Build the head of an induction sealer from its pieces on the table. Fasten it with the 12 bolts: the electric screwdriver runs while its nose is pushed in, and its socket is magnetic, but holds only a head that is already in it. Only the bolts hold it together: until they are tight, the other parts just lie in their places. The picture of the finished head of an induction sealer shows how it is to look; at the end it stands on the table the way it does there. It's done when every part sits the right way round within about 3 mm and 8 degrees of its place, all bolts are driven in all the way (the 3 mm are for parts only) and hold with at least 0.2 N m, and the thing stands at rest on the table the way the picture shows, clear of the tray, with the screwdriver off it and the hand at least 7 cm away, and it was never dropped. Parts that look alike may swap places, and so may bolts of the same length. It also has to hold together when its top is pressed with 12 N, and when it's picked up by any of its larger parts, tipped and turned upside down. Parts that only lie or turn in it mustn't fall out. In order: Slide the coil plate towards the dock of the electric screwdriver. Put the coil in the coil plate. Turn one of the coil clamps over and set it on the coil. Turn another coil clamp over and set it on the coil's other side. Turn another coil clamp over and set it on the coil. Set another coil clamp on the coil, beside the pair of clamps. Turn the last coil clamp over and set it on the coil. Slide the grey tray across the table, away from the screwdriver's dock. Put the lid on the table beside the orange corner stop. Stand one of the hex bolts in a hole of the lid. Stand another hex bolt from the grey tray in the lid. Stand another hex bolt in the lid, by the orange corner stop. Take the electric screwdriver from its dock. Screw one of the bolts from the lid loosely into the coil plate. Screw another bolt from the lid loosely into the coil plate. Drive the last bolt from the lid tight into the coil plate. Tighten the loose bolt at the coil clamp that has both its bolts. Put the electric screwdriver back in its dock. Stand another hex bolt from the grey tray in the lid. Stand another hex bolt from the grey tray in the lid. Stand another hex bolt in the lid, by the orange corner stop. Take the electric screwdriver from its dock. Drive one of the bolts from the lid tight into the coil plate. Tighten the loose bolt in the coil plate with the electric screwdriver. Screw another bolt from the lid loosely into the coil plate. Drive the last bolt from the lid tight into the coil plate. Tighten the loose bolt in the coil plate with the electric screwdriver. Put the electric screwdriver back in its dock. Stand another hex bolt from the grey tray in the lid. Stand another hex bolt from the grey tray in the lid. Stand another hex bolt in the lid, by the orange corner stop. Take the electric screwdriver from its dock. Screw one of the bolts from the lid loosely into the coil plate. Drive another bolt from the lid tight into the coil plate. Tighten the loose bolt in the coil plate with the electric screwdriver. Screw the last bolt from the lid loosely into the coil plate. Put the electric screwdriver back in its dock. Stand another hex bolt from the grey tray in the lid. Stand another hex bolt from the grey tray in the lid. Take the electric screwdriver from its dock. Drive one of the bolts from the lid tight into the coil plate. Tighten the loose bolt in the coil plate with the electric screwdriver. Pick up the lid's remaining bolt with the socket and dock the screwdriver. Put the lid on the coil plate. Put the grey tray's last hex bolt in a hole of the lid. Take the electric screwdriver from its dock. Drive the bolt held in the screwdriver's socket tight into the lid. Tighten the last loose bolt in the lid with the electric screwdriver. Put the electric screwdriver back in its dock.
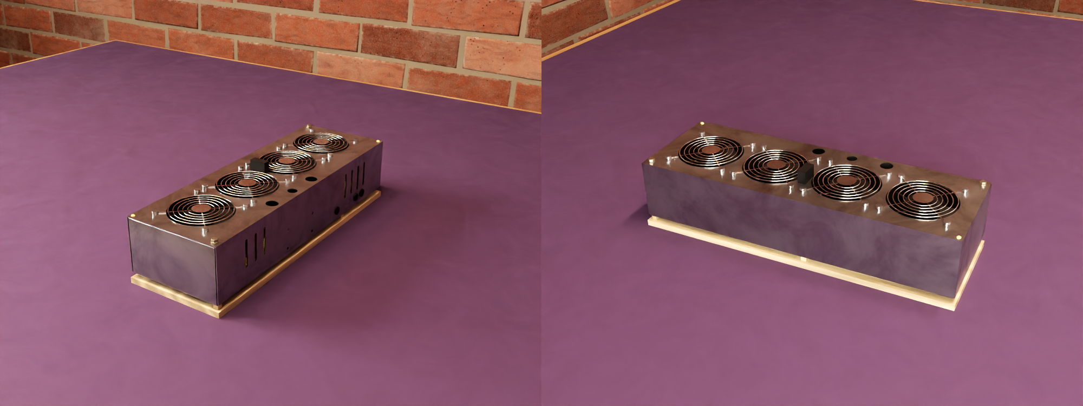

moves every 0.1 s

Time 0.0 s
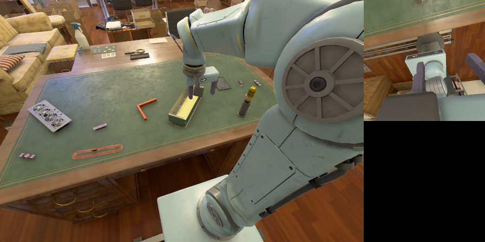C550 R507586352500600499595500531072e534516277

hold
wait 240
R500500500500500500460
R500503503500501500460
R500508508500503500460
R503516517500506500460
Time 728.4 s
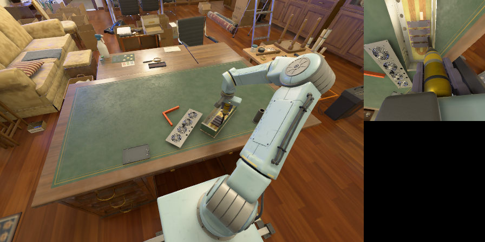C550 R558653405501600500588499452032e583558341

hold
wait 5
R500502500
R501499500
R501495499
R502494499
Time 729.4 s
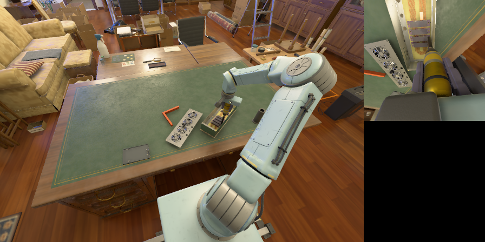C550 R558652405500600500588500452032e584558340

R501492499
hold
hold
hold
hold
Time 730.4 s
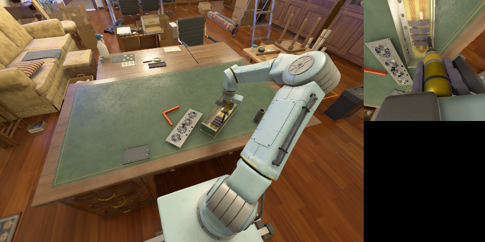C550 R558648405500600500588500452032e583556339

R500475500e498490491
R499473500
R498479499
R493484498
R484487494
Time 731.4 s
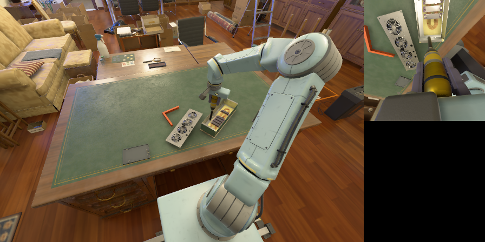C550 R533632396501600500588499452032e571544334

R448499482
R450500482
R450499482e475495507
R451500482
R451501482
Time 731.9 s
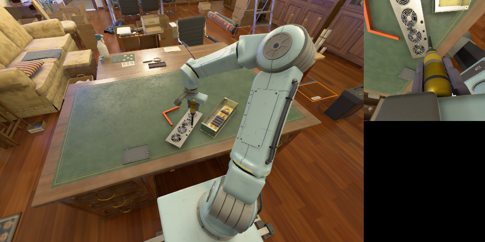C550 R505633386501600500588499452032e558540337

R449501482500500499500e471500509
R449499483
R452500484
R453502484
R458510485e473509513
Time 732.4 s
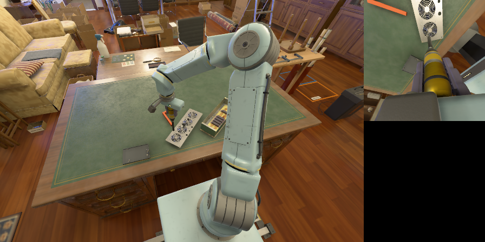C550 R479634377502600500588498452032e541541342

R465519488
R476524492
R486521495
R494514497
hold
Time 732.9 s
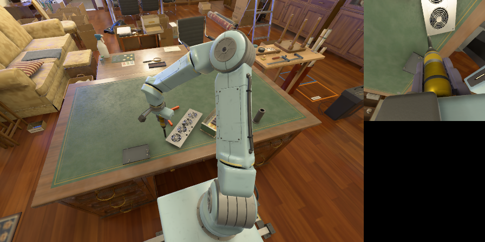C550 R470644374502600500588498452032e531546348

hold
hold
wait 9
R500503500
R499509501
R499513502
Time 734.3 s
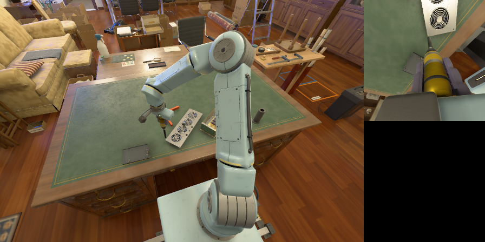C550 R470646374502600500588498452032e531548349

R499512502
R499510501
R499507501
R500504501
R500500501
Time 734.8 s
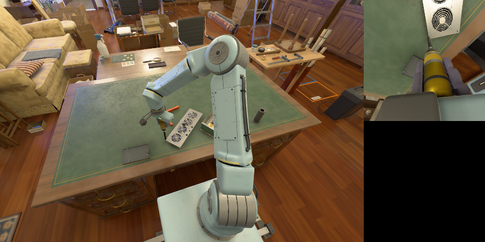C550 R469651375502600500588498452032e529550352

hold
hold
hold
hold
R500500500
R501500500
R501500500
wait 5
R500500499
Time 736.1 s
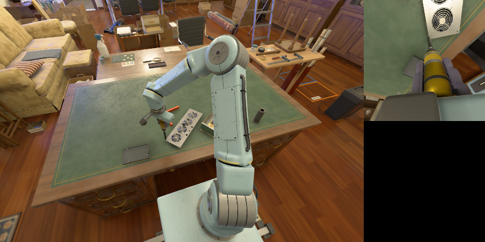C550 R469651375502600500588498452032e529550352

R499501497
R498501496
R501501500e504503503
R504501503
R503501499
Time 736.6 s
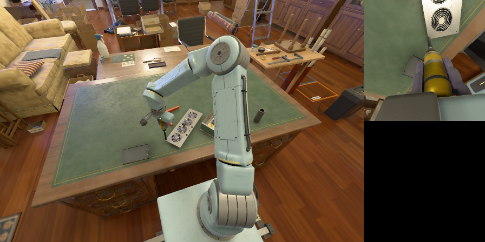C550 R470651375502600500588498452032e530551352

R500501495
R501501498
R503501503499500500500
R501501503
R499501500
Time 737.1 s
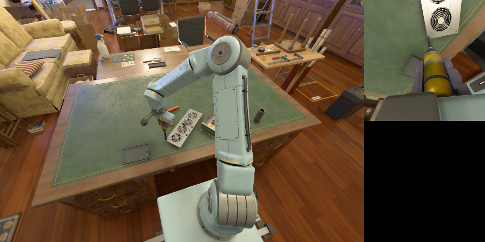C550 R470651374502600499588498452032e531551352

R498501499
hold
hold
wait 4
R500503500
R500504500
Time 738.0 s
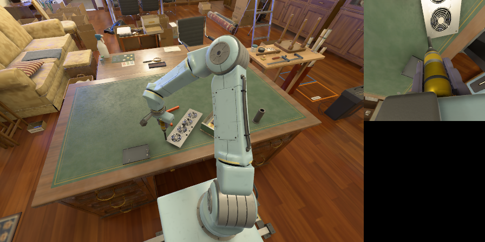C550 R470652374502600500588498452032e530551352

R500504500
R500504500
hold
R500501500
R500497500
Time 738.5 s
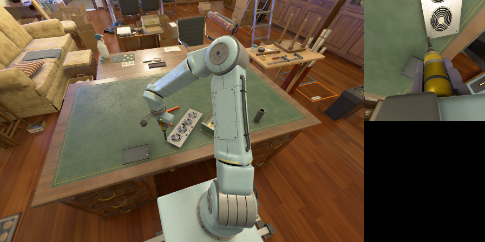C550 R470652374502600500588498452032e529551353

R500493500
R501489500
R501485500
R500484500
R499487500
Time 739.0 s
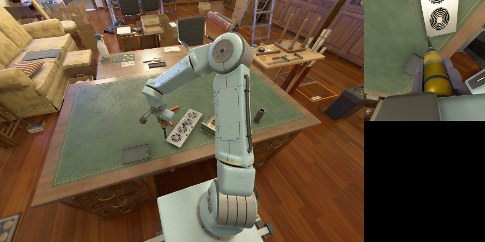C550 R470647374502600500588498452032e531548350

hold
hold
hold
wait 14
R501496501
R503488502
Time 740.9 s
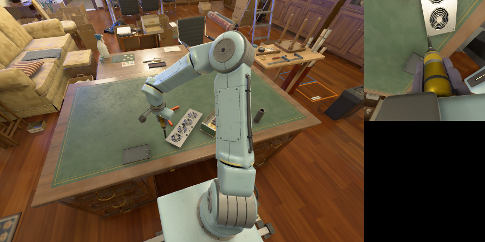C550 R470645374502600500588498452032e531547349

R508481504
R517475509e518490490
R528475516
R539482522
R545490525
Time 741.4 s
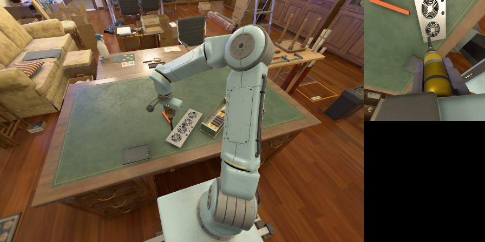C550 R479634379502600500588498452032e541542344

R548494527e530502496
R549497526
R549500525
R548501524e525506499
R548501523
